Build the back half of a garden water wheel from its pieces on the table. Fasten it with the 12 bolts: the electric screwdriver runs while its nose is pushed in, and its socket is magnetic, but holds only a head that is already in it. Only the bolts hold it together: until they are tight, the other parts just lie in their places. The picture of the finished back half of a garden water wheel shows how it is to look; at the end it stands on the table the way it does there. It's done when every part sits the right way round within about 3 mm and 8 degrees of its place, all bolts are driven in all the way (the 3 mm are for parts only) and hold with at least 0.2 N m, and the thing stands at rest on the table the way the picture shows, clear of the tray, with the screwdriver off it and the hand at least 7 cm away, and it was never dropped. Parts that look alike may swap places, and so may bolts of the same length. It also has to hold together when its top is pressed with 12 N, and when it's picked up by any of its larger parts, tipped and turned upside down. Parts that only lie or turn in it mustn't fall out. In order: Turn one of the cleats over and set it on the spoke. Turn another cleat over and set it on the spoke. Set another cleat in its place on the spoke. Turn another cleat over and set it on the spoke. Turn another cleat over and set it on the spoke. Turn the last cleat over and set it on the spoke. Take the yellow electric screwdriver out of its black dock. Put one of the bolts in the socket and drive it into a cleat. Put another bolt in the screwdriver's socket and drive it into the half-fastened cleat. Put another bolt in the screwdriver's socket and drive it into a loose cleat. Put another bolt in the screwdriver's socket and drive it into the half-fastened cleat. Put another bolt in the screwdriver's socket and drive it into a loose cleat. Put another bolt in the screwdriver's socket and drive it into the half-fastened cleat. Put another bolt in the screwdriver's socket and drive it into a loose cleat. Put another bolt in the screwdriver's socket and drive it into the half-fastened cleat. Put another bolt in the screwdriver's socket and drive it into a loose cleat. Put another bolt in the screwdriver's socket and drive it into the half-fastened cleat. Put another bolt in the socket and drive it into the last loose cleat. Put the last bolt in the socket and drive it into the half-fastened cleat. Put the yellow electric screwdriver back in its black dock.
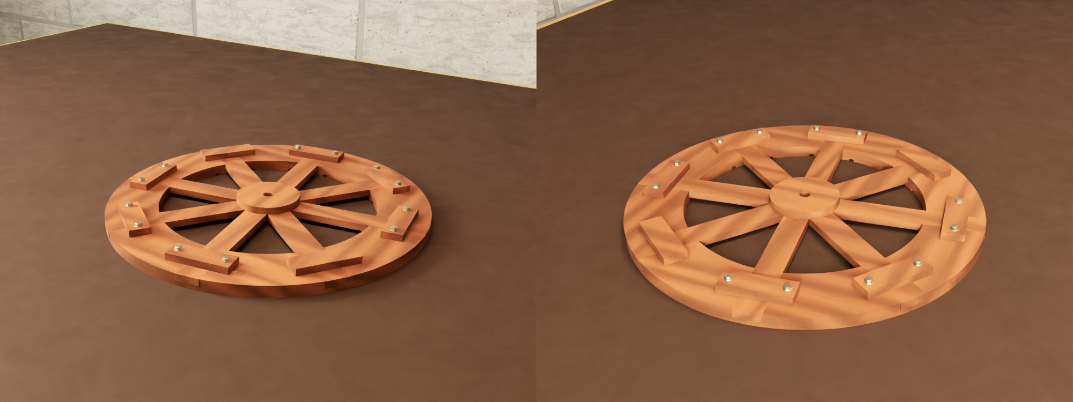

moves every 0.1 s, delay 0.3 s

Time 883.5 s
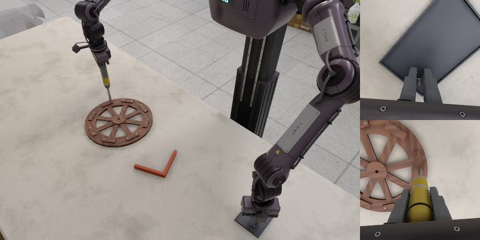C545 R414699529500600501456500590029e453602585 L561740375500600500600500498009e599610399

R501503501 L503498497500483500500
L502499497500483500500
R501504501 L502499497500482500500
L502498497500482500500
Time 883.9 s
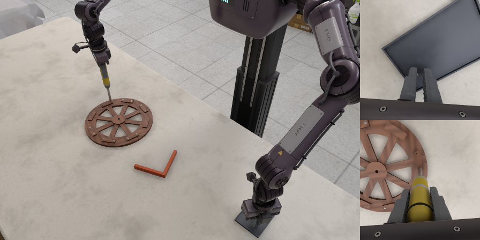C545 R414699529500600501456500590029e453602585 L562740373500600500597500526009e601611400

R501504501 L501497498500483500500
L501497498500483500500
L501498499500487500500
R501503500 L500498500500492500500
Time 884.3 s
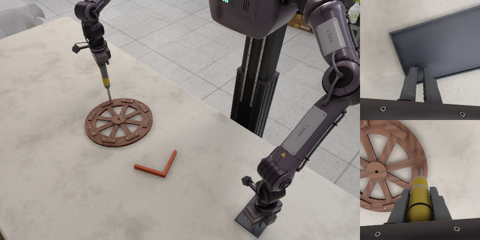C545 R414700529500600501456500590029e453603585 L563739371500600500586500551009e602612400

L500499500500496500500
hold
R501504501
hold
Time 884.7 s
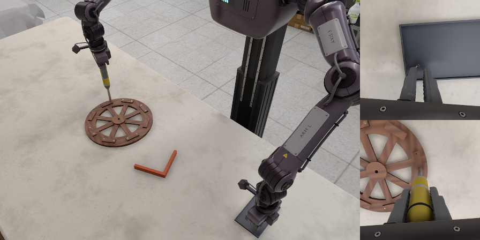C545 R414700529500600501456499590029e453603584 L563739370500600500576500565009e603613401

hold
hold
hold
hold
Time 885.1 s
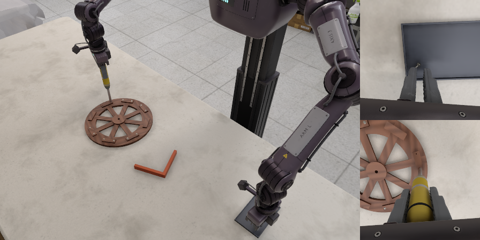C545 R414700529500600501456499590029e453603584 L563739370500600500576500565009e603613401

R501503500
hold
hold
hold
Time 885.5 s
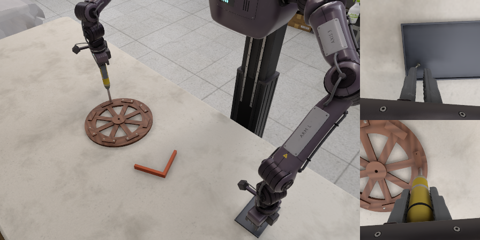C545 R414700529500600501456499590029e453603584 L563739370500600500576500565009e603613401

hold
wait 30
L501497500
L501492499500499500500
L501483498499499500540
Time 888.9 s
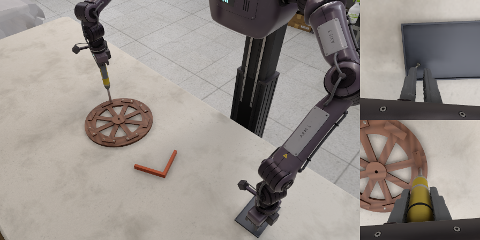C545 R414700529500600501456499590029e453603584 L563739370500600500576500565009e603613401

L503470497500498500540e512480495
L505459496500497500540
L508454493500496500540
L509457493500496500540
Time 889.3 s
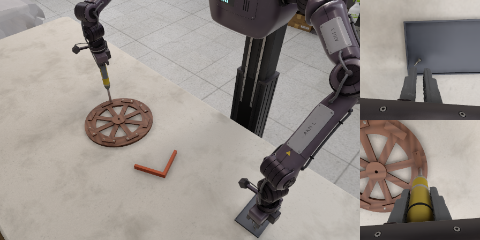C545 R414700529500600501456499590029e453603584 L564731369500600500575500566009e607608399

L507468494500497499540
L504482495
R501504500 L502492497
L501498500501500500500
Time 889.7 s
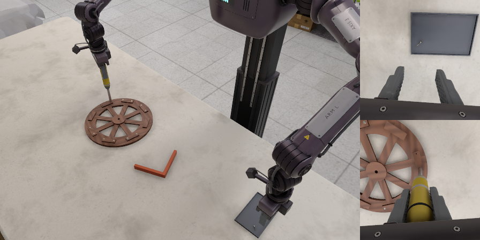C545 R414700529500600501456499590029e453603584 L567714366500600499571501570062e616598399

hold
hold
hold
hold
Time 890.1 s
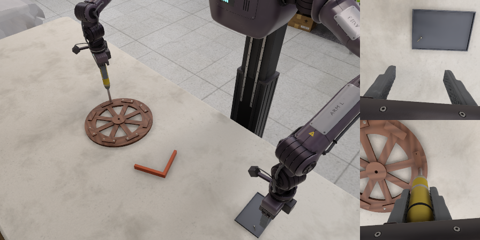C545 R414700529500600501456499590029e453603584 L567712365500600500571500570074e617598399

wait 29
L500499501500500500460
L499502503500503500460
L498508505500509500460
L495518509500518500500
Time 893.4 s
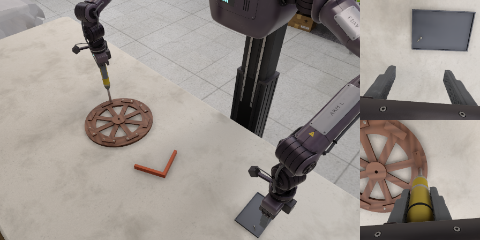C545 R414700529500600501456499590029e453603584 L567712365500600500571500570074e617598399

L492528512499526500460
L490536512499530500460
L490541510500530500470e469518500
L491537508500524501500
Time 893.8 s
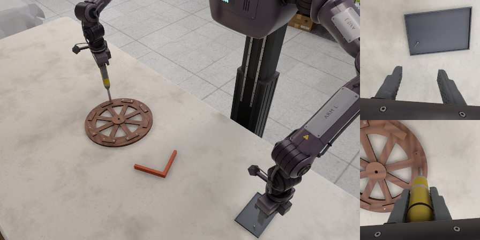C545 R414700529500600501456499590029e453603584 L566718368500600500584500555047e615599399

L493528505499516501500
L498518503499508500500
L500509501
L501503500500500500500
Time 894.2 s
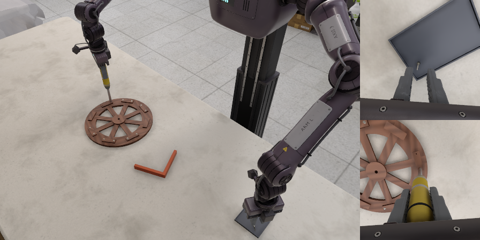C545 R414700529501600501456499590029e453603584 L561736372500600500599500516009e602609399

hold
hold
hold
hold
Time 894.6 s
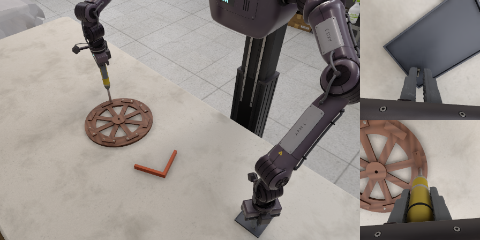C545 R414700529500600501456499590029e453603584 L561739372500600500599500514009e600610400

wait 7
L500501501
L500503501500502500500
L500505501
L500506502500501500500
L500505502
L500504501
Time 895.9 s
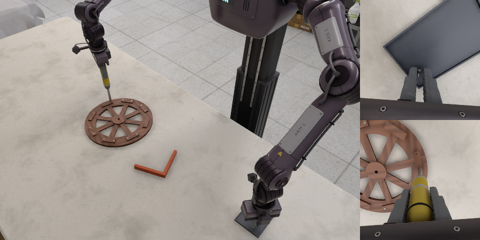C545 R414700529500600501456499590029e453603584 L561740372500600500599500512009e599611400

L500504501
L500503501
hold
L500500501
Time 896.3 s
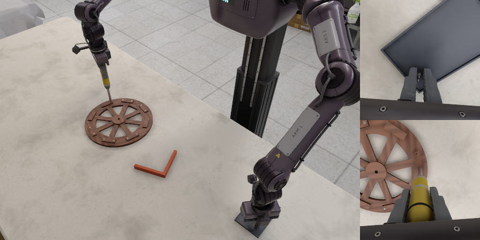C545 R414700529500600501456499590029e453603584 L561742372500600500599500512009e598613401

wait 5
L500500501500500500491
hold
hold
L501500501
hold
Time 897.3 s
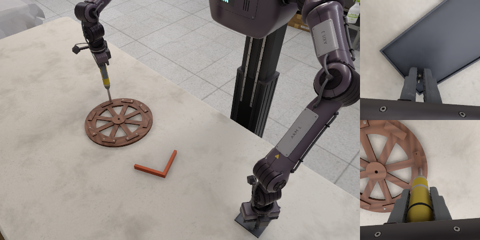C545 R414700529500600501456499590029e453603584 L561743372500600500599500512009e597614401

hold
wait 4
L501499501
L502498503
L502497505
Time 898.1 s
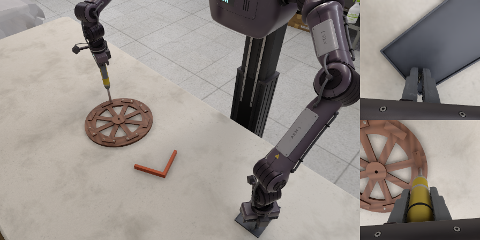C545 R414700529500600501456499590029e453603584 L561743372500600500599500512006e597614401

L502498505
L502500504500500500514
L502500502500500500504
hold
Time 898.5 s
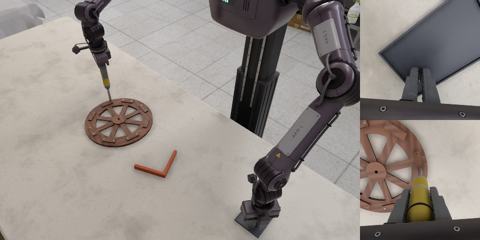C545 R414700529500600501456499590029e453603584 L562742374500600500599500512006e599613401

hold
hold
hold
L500499501
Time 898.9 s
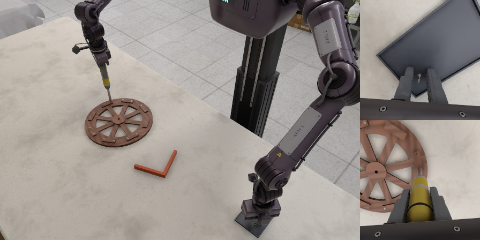C545 R414700529500600501456499590029e453603584 L562743374500600500599500512010e599613401

L500497501
L500494500
L500491496
L501491493
L502493492
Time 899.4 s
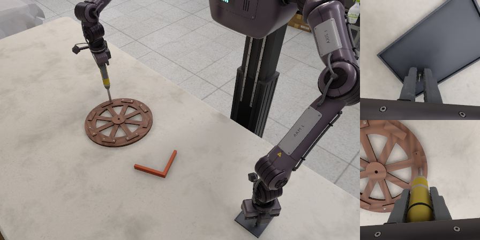C545 R414700529500600501456499590029e453603584 L562741374500600500599500512010e600612400

L502495494
hold
hold
hold
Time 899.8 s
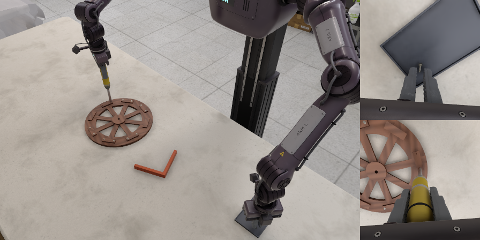C545 R414700529500600501456499590029e453603584 L563739371500600500599500512010e600610400

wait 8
L500500500500501500500
L500502500
L500504501500502500500
L501505502
L501506502
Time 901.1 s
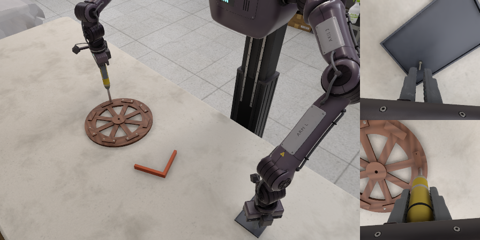C545 R414700529500600501456499590029e453603584 L563739371500600500599500511010e600611400

L500505501
L500504500
L500503500
L500502501
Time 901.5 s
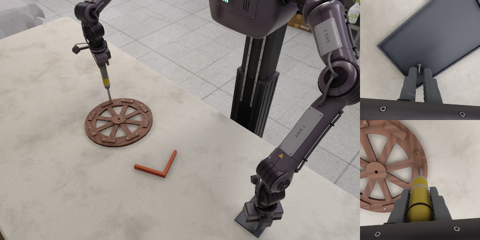C545 R414700529500600501456499590029e453603584 L563741371500600500600500509010e599613400

hold
hold
L500499501499500501490
hold
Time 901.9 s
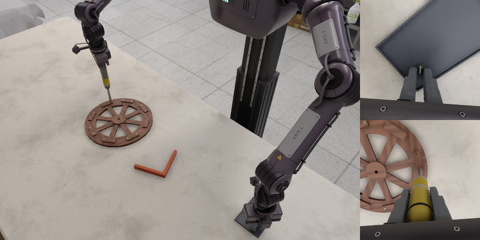C545 R414700529500600501456499590029e453603584 L563743371500600500600500509010e598614401

L501499500500500500500
hold
L500500501
hold
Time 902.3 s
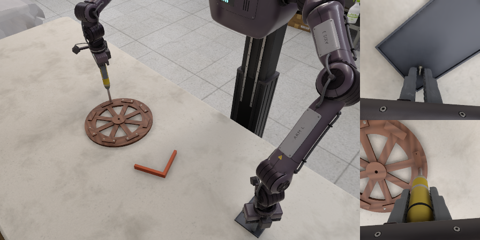C545 R414700529500600501456499590029e453603584 L563743371499600500600501509002e598613401

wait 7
R501503501 L500499501
R498500506496500499500 L500496500
R495497513492500497500 L500492500
R492499518489500495500 L497486505501499501500
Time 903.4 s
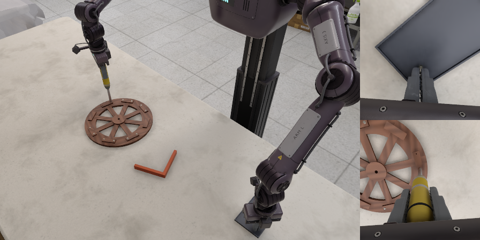C545 R414700529500600501456499590029e453603584 L563743371500600500600500509001e598613401

R491502519488500494500 L492482511502498502500
R491504520487500494500 L483483519504497503500
R492506519487500495500 L475486527507496504500
R493507517488500495500 L467487533508495506500e495496498
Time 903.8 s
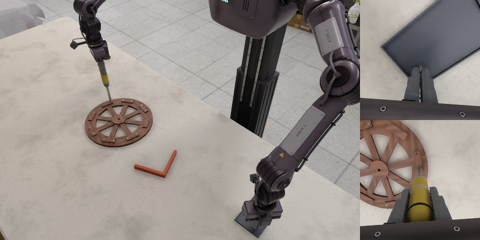C545 R411699535508599487457515589029e455600589 L561739372499600501599501510001e600611400

R493506515489500495500 L463488537509495507500
R495500511491500496500 L460488539510495507500
R498492505495500498500 L460488539510494507500
R504488497498500500500 L462489538510494506500
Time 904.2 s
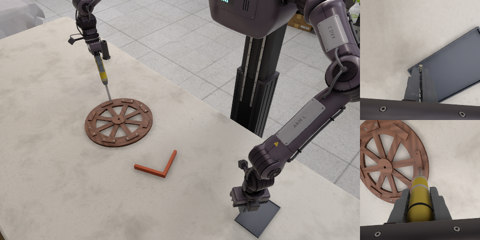C545 R407702544518592464460540582029e456601590 L547732386489599512598508518001e601608399

R512489490499499501500 L464490538510494506500
R520487479499497501500 L464491538510494506500
R528483469499495502500 L463492537510495506500e485509504
R531480462498494503500 L463493537510495506500
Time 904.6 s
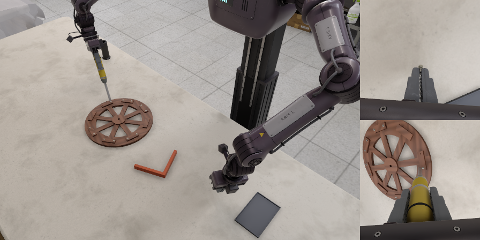C545 R407699542520590460460545580029e457599592 L529727403479594525595514529001e599610400

R533481460498494502500 L462493537510494506500
R533483458498494502500 L463496539511495506500
R534485459499494502500 L462498539511495506500
R533486460499494503500 L462500538510495505500e477517512
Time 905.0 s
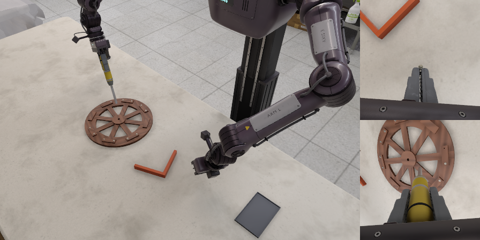C545 R420692527520590460452544576029e459594596 L512724420468588537591517539001e593615402

R532487460498494503500e494505492 L462500539511495505500
R533487461498494502500 L462501539511495505500
R533486461498494502500 L463501538511495505500
R535487462498494502500 L464501536511496505500
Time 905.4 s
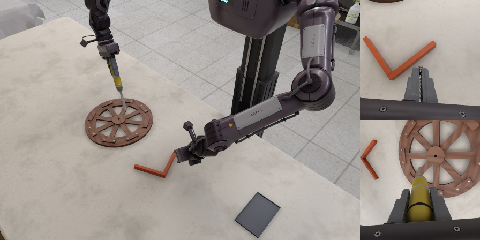C545 R434687509520590461443543570029e458594595 L494724437459578548586516548001e584623407

R535488463498494502500 L466502536511496504500e472516526
R532490466499494503500 L468502536510496504500
R527493469499495502500 L471500533509496504500
R518500477499497501500 L479500524507497503500
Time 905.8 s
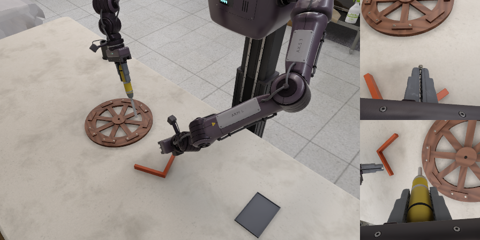C545 R447682494520590461437542565029e456598591 L479725451452567556582513555001e576630413

R510506486 L487500514504498502500
R506507493 L495500506502499501500
R504505498 L499499502
hold
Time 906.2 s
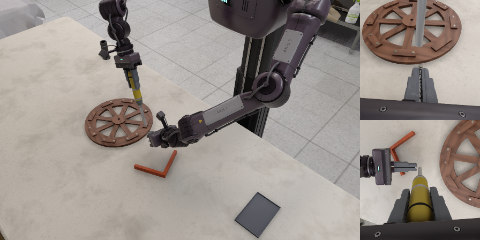C545 R456682482520590461432541560029e452605581 L467725464446557562579510561001e565636425

hold
hold
hold
L502499500
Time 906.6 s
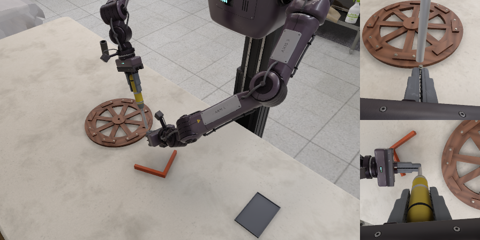C545 R457684481520590461432541560029e452606581 L466725465445556562579510561001e565637426

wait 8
R502499500
R503501499
R504503499
R503503499
R502501500499497501500
R502500499497488505500
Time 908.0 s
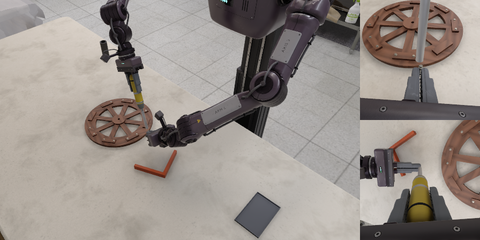C545 R457684481520590461432541560029e452606581 L466726465445556562579510561001e565637426

R502500499495478510500
R502499499493468515500
R503498500491461518500
R503499500490458518500
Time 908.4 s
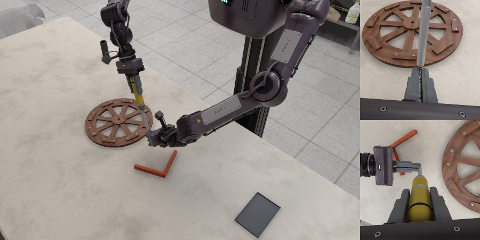C545 R457686481520590461423539550029e452607580 L466726465445556562579510561001e565637426

R502499501491459518500
R501499500492465515500
R502499500495478509500
R502499500501507497500
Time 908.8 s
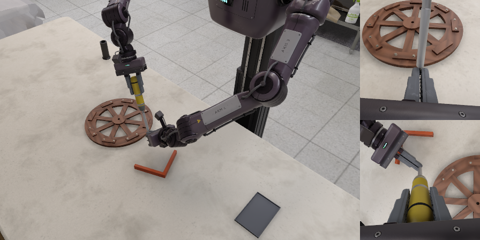C545 R458686481520590461402518492029e452606580 L466726464445557562579510561001e565637426

R502499500507532487500
R501500500510542482500
R501500500510544480500
R501500500510545480500
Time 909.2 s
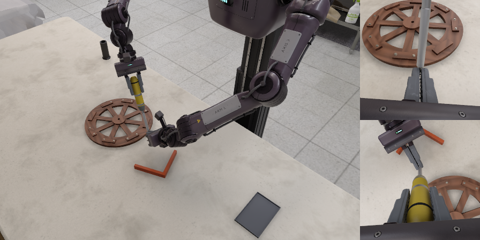C545 R458686481520590461404510474029e452606580 L466726464445557562579509561001e565637426

R501499500510543482500e500503498
R501499500508535486500
R501499500505525490500
R501499500502513495500
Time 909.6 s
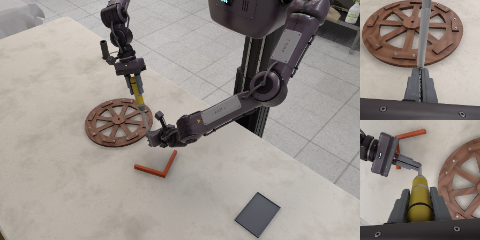C545 R458687481520590461421538548029e452608580 L466725465445556562579510561001e565637426

hold
hold
hold
hold
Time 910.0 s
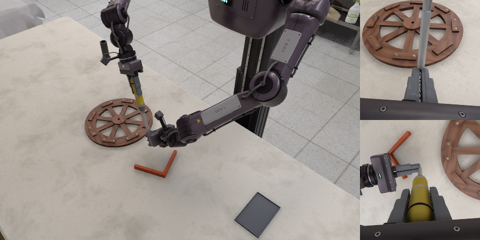C545 R458687481520590461445543571029e453608580 L466725465445556562579510561001e565637426

R501499500499496502500
R501499499497487506500
R502499500494478511500
R502499500492470514500
R502498500492465516500 L502498501
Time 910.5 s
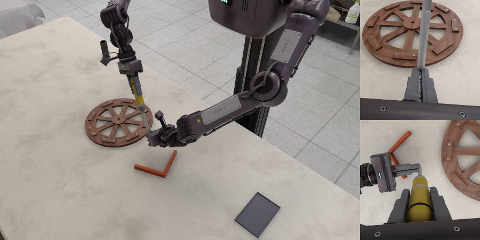C545 R457687481521590462437542565029e452608579 L466726464445557562579510561001e565637426

R502498499492463517500
R502499499493471513500
R502499500496487506500
R502499500499497502500
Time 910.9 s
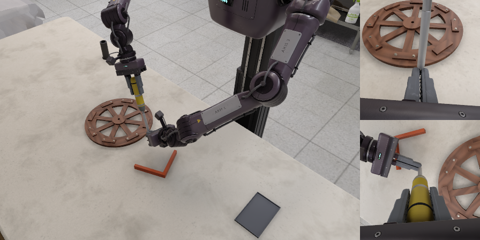C545 R458687481520590461407530520029e452607579 L466726465445557562579510561001e565637426

hold
hold
hold
hold
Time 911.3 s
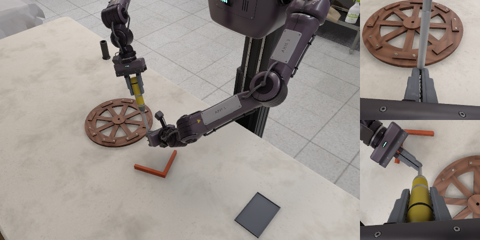C545 R458687481520590461403525507029e452607579 L466726464445557562579509561001e565637426

hold
L501498501500500500514
L501499501500500500508
hold
L502498500
R502498500
R501496501 L504498496
R499493503500501500500 L506497494
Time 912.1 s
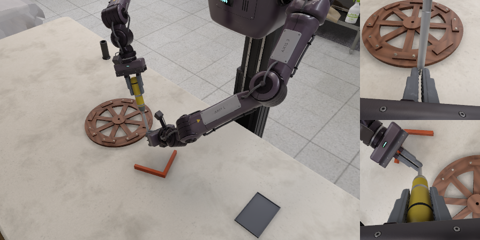C545 R458687481520590461403525507029e452607579 L466725465445557562579509561015e565637426

R493490509501504500500 L512494488497502500500
R486488515503507499500 L520490482494504500500
R476490524507512498500 L529487475489506500500
R468495531509517498500 L535486471484509500500
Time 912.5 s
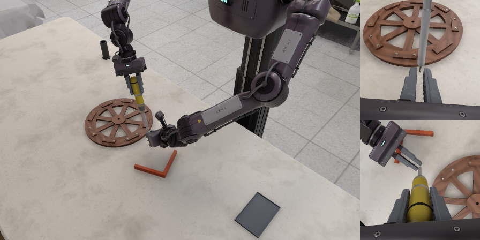C545 R457685482520590461404525509029e452606581 L468725463446557562579510561009e567636423

R464497534510519498500e501487508 L539484468481512499500e521469469
R463499536510520498500 L541483468480513498500
R461500535509521500500 L543485468480514498500
R462503536509521500500 L545487468481515497500
